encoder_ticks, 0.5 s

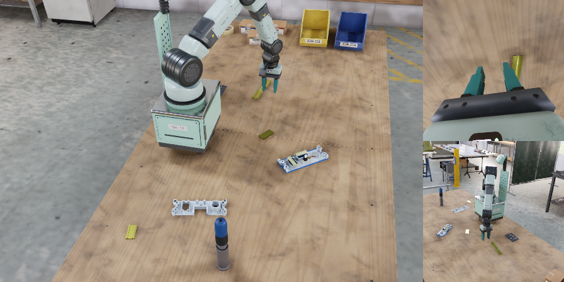R joints -58 52 -3 105 5 24 -36, 268 357 73, 0 -1 -100, -100 5 0, 42. Camera 523 -1309 1183, -24 72 -65, 96 27 -5
1392,2634,2014,3245,2109,2317,1633,42

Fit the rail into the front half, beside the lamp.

1255,2711,1971,3104,2185,2386,1795,42
